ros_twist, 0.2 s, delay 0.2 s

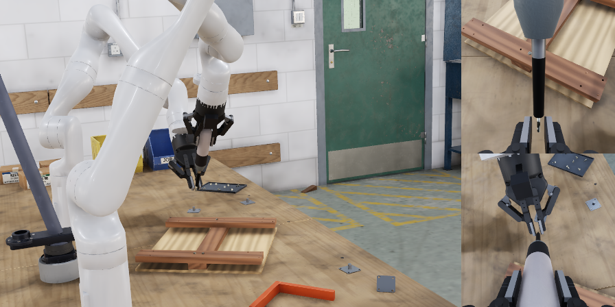R 412 132 265, 0 58 -81, 97 -18 -13, 32. L 411 266 113, 0 -64 -77, -100 0 0, 12. Camera -75 -1509 584, 31 93 -21, 94 -33 -5

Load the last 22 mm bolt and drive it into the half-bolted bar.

right_twist: {linear: {x: 0.013, y: -0.017, z: 0.027}, angular: {x: -0.19, y: -0.10, z: 0.12}}
right_gripper: {position: 0.022}
left_twist: {linear: {x: 0.001, y: 0.049, z: 0.022}, angular: {x: 0.00, y: 0.00, z: 0.00}}
left_gripper: {position: 0.012}
